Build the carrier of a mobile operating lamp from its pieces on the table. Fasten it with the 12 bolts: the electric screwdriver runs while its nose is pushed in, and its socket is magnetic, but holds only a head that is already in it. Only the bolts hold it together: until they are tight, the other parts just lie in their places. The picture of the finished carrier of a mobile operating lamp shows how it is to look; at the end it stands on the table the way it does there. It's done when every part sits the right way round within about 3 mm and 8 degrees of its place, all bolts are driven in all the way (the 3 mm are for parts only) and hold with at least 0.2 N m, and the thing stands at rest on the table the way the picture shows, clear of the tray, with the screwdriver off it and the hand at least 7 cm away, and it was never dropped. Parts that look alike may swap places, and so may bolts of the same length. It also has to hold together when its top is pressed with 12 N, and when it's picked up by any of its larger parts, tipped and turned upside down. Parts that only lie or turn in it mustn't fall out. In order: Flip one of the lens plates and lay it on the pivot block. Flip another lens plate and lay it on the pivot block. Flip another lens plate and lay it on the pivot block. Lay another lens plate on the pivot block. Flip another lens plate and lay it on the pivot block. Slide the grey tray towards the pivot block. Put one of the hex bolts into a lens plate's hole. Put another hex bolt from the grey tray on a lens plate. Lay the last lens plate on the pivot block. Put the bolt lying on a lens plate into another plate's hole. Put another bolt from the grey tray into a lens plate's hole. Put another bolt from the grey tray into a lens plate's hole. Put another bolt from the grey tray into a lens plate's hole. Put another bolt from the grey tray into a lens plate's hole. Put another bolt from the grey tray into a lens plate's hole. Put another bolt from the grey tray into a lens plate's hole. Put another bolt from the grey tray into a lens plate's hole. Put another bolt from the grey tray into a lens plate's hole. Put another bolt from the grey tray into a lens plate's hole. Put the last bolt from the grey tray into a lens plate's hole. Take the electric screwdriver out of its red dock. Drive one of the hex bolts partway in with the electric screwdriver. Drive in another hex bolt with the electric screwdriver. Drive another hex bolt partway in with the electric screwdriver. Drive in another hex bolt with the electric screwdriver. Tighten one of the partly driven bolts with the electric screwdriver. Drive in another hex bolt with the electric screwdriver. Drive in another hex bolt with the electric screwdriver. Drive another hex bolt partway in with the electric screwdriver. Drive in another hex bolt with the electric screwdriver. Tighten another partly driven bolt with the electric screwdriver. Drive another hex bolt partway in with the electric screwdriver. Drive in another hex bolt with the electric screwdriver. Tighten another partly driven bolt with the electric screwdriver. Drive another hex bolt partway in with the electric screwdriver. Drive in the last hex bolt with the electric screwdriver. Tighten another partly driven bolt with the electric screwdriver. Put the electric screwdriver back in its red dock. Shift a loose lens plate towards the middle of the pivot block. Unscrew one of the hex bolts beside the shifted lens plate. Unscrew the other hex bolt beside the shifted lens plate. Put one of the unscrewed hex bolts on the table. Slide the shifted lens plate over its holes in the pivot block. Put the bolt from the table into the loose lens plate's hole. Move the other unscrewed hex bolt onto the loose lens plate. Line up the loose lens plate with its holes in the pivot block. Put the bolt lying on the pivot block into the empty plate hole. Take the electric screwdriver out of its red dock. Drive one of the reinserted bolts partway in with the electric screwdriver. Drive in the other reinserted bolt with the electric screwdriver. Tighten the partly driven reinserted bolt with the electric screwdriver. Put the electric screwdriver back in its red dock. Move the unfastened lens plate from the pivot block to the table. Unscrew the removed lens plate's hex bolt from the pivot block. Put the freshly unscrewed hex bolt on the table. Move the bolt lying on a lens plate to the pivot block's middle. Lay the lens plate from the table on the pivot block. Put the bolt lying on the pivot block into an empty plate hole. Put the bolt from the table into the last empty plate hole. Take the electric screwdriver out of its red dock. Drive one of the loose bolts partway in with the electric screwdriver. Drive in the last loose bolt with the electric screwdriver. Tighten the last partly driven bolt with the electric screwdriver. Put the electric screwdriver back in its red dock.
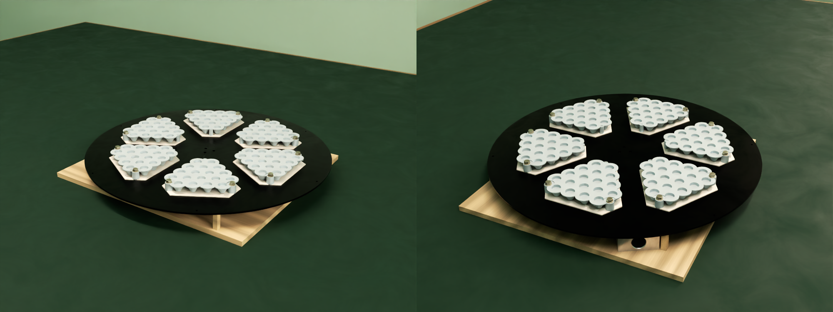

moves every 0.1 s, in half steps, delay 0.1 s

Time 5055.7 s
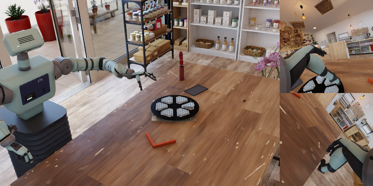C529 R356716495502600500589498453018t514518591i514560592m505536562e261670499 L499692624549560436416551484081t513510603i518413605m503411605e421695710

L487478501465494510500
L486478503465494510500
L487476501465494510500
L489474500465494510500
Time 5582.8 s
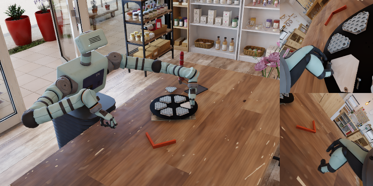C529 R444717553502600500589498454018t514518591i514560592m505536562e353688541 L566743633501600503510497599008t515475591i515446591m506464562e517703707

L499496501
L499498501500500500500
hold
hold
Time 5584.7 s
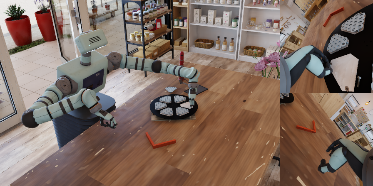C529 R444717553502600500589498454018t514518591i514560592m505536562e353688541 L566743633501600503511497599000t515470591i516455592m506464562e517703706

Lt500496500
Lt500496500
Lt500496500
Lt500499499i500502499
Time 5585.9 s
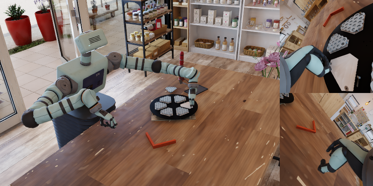C529 R444717553502600500589498454018t514518591i514560592m505536562e353688541 L566743633501600503509497600000t515465589i516456591m506464556e517703707

L499498501500470500500
L497498503500456500500m500499499
L497498503500448500500
L499498501500448500500
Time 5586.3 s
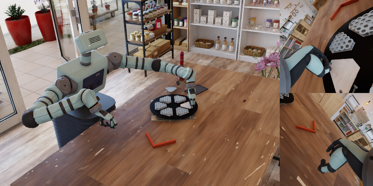C529 R444717553502600500589498454018t514518591i514560592m505536562e353688541 L566743634500600504478496597000t515465589i516456590m506463554e517702714

L499500501500448500500
L499500501500446500500
L499500504499446499500
L499498504499446499500
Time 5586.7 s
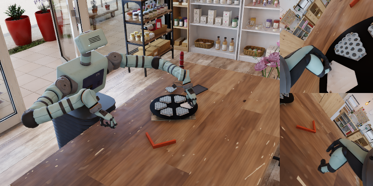C529 R444717553502600500589498454018t514518591i514560592m505536562e353688541 L567744634499600503440497580000t515465589i516456590m506463554e517700718

L500498503500446500500
L499498501500446500500
L499498501500446500500e503492477
L499498501500446500500
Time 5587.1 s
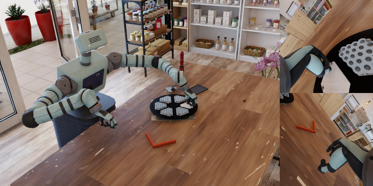C529 R444717553502600500589498454018t514518591i514560592m505536562e353688541 L567744635498600502413497549000t515465589i516456590m506463554e517698716

L497498500500446500500
L497498500500448500500
L497496503500446500500
L496496501500446500500
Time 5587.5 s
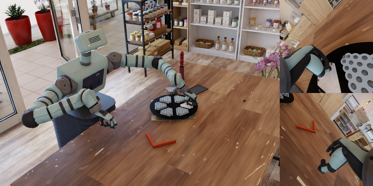C529 R444717553502600500589498454018t514518591i514560592m505536562e353688541 L567744636497600501401497510000t515465589i516456590m506463554e518698710

L496496501500446500500
L497496500501446501500
L497498500501446501500
L497496500501446499500
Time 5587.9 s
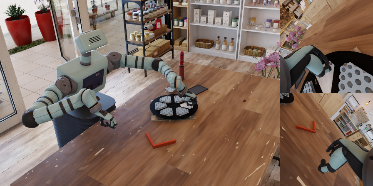C529 R444717553502600500589498454018t514518591i514560592m505536562e353688541 L566744637496600499405496469000t515465589i516456590m506463554e517698700

L497496500501448499500
L496498501500448500500
L496498501500452500500
L496498501500462500500
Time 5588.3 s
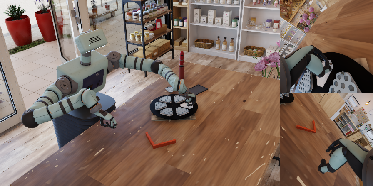C529 R444717553502600500589498454018t514518591i514560592m505536562e353688541 L565744637497600498424497435000t515465589i516456590m506463554e515697689

L496496501500478500500
L497496503500492500500
hold
hold
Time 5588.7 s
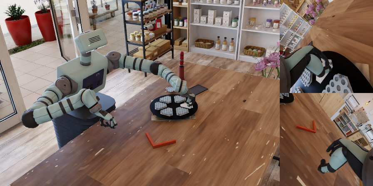C529 R444717553502600500589498454018t514518591i514560592m505536562e353688541 L565744637497600498431497427000t515465589i516456590m506463554e515696686

hold
hold
hold
hold
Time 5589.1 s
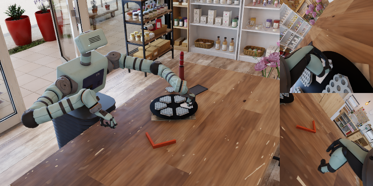C529 R444717553502600500589498454018t514518591i514560592m505536562e353688541 L565743636497600498431497427000t515465589i516456590m506463554e515696686

Lt501500500i500499500m500500501
Lt500506501i499494501m500500502
Lt500509501i499491501m499501506
Lt500509501i499491501m499500504
hold
Lm500500502
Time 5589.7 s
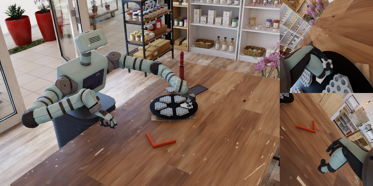C529 R444717553502600500589498454018t514518591i514560592m505536562e353688541 L565744637497600498431497427006t515473590i515447591m505463559e515696686

Lm500500502
hold
Lm500500502
hold
Li500501500
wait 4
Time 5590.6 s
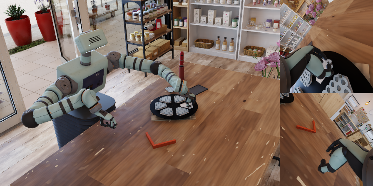C529 R444717553502600500589498454018t514518591i514560592m505536562e353688541 L565744637497600498431497427008t515475591i515446592m505463562e515696686

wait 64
L497498503500506500500t500501500i500499500
L497496503500522500500
L497496503500542500500e511500537
L499498504500562500500
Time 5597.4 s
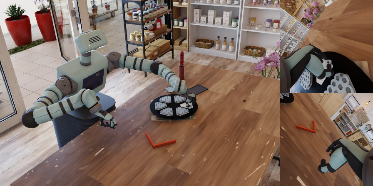C529 R444717553502600500589498454018t514518591i514560592m505536562e353688541 L565743636497600499420497440009t515476591i515445592m505463562e516696691

L499498504500572500500
L500494503499576501500
L500496503499576501500
L500496503497578500500
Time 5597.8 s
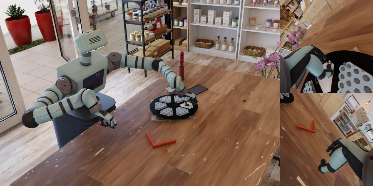C529 R444717553502600500589498454018t514518591i514560592m505536562e353688541 L566744636497600501400497493009t515476591i515445592m505463562e518698705

L500496503497578500500
L501496501499576501500
L501496501499576501500
L499496501499576501500
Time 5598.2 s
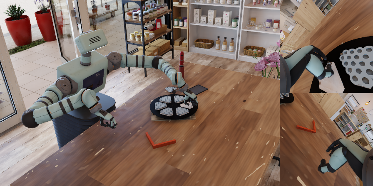C529 R444717553502600500589498454018t514518591i514560592m505536562e353688541 L566743635498600503414496550009t515476591i515445592m505463562e517699716

L499498501499576501500
L500498500497578500500
L500496500497570500500
L499494501499554501500
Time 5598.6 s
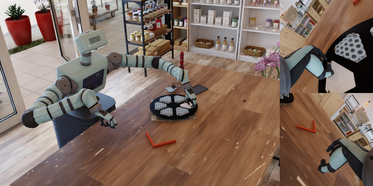C529 R444717553502600500589498454018t514518591i514560592m505536562e353688541 L566743634499600504455496589009t515476591i515445592m505463562e517701718

L499496501500534500500
L497498500500516500500
hold
hold
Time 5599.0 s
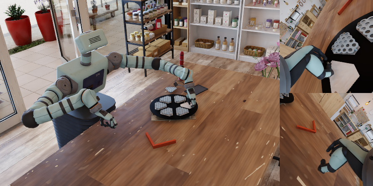C529 R444717553502600500589498454018t514518591i514560592m505536562e353688541 L566743634500600504470496595009t515476591i515445592m505463562e517702716

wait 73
L499496501500502500500t500499500i500501500
L499496501500508500500
L499498501500518500500
L499498501499528499500
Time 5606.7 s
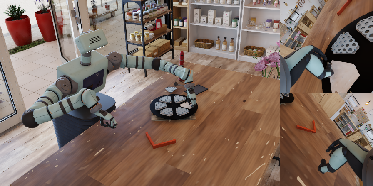C529 R444717553502600500589498454018t514518591i514560592m505536562e353688541 L566743634500600504474496597008t515476591i515446592m505463562e517702715

L499498501499534499500
L499498501500534500500
L497496500500534500500
L497496500500528500500
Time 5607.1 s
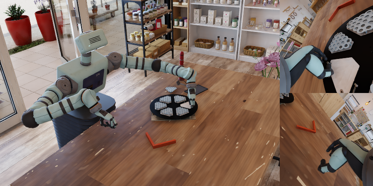C529 R444717553502600500589498454018t514518591i514560592m505536562e353688541 L566744633501600503499497600008t515475591i515446592m505463562e517703709

L499498501500520500500
L499496501500510500500
L499496501
hold
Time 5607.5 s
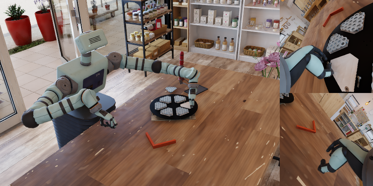C529 R444717553502600500589498454018t514518591i514560592m505536562e353688541 L566744633501600503512497599008t515475591i515446592m505463562e517703706

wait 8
Lt500499500i500502500
Lt499496500i500505500
L499498501
Lt500496500i501505500
Li501505500
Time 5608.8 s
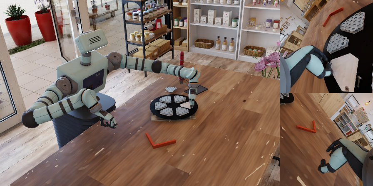C529 R444717553502600500589498454018t514518591i514560592m505536562e353688541 L566744633501600503512497599003t514472591i515450592m505463562e517703706

Li501505500
Lt500497500i500505500
Lt500496500i500500499
hold
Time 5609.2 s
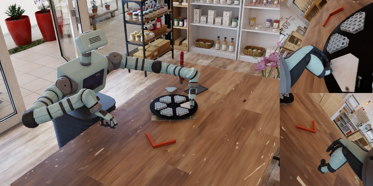C529 R444717553502600500589498454018t514518591i514560592m505536562e353688541 L566744633501600503512497599000t515470591i516454593m505463562e517703706

Lt500501500i500501499
Lt500499498i500505498m500500499
Lt501498498i501506498m500500497
hold
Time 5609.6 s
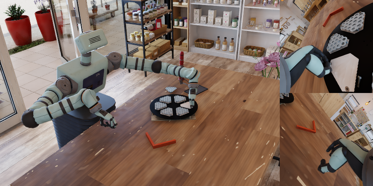C529 R444717553502600500589498454018t514518591i514560592m505536562e353688541 L566744633501600503512497599000t515468590i516454592m505463562e517703706

Lm500500497
Lt500496498m500500497
hold
Lm500500497
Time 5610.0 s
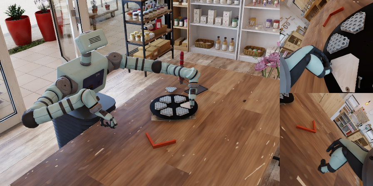C529 R444717553502600500589498454018t514518591i514560592m505536562e353688541 L566744633501600503512497599000t515469590i516455592m505463558e517703706

L497498506
Lm500500498
L497498506500490500500m500499498
L497498506500478500500
L499498504500466500500e501494527
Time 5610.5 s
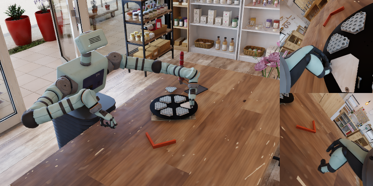C529 R444717553502600500589498454018t514518591i514560592m505536562e353688541 L566744633501600504506496600000t514468590i516454592m505463554e517703708

L501498504500454500500
L501498504500446500500
L499498504499444499500t501497499
L499498504499446499500
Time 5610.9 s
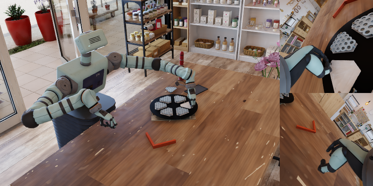C529 R444717553502600500589498454018t514518591i514560592m505536562e353688541 L567744634500600504471496596000t514468590i516454592m505462554e517700716

L499498504500446500500
L497498503500446500500
L497498503499446499500
L497498503499444499500
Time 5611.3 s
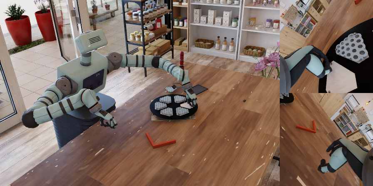C529 R444717553502600500589498454018t514518591i514560592m505536562e353688541 L567744634499600504435496576000t514468590i516454592m505462554e517698718

L497498503500444500500
L496500501500446500500
L496500501500446500500
L496498501500446500500
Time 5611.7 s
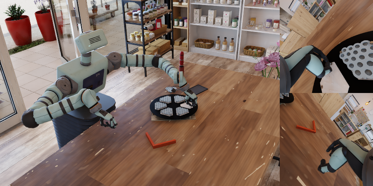C529 R444717553502600500589498454018t514518591i514560592m505536562e353688541 L567744635497600502410497543000t514468590i516455592m505462554e518697714

L496498501500446500500
L496498501500446500500
L494498500500446500500t501497498
L494496500501444499500
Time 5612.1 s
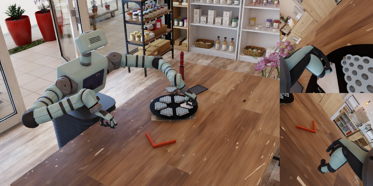C529 R444717553502600500589498454018t514518591i514560592m505536562e353688541 L567744636496600501400496503000t515468590i516455592m505462554e518697707

L494496500501444499500
L496496499500446500500
L496496499500448500500
L494498500501456499500
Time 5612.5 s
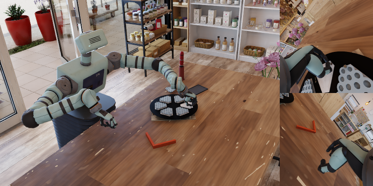C529 R444717553502600500589498454018t514518591i514560592m505536562e353688541 L566744637496600499408496462000t515469590i516455592m505462554e517696696

L497498500501466499500
L497496500500480500500
hold
hold
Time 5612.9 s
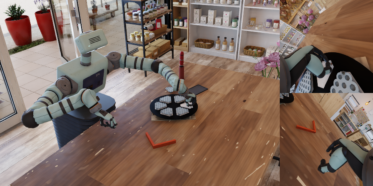C529 R444717553502600500589498454018t514518591i514560592m505536562e353688541 L565744637497600499418497443000t515469590i516455592m505462554e516696692

hold
hold
hold
L497498500
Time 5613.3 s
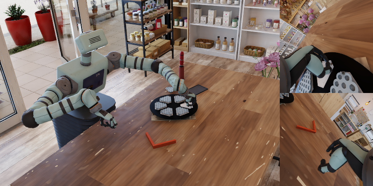C529 R444717553502600500589498454018t514518591i514560592m505536562e353688541 L565744637497600499418497443000t515469590i516455592m505462554e516696692

Lt500498499i500503498
Lt500499500i500501500
Lt500501500i500499500
Lt500502500i500498500
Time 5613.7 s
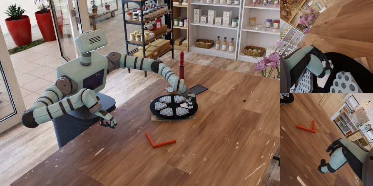C529 R444717553502600500589498454018t514518591i514560592m505536562e353688541 L565744637497600499418497443000t515469590i516455592m505462554e516696692

Lt500503500i500498500
Lt500504500i500497500
Lt500506500i499493500m500501502
Lt500504500m500501504
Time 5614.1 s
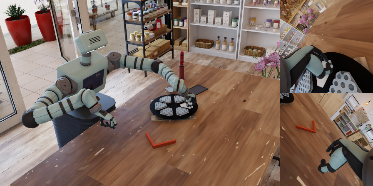C529 R444717553502600500589498454018t514518591i514560592m505536562e353688541 L565744636497600499418497443002t515472590i516452592m505462554e516696692

Lm500500505
Lm500500505
Lm500500504
Lm500500503
